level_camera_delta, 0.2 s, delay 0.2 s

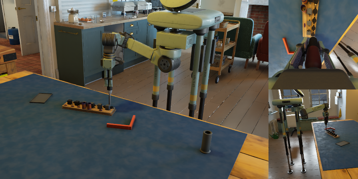R -130 527 1424, -1 100 0, 17 0 98, 30. Base. Camera 707, 1 37 93, 100 -2 0

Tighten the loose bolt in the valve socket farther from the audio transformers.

R499501501500468499470
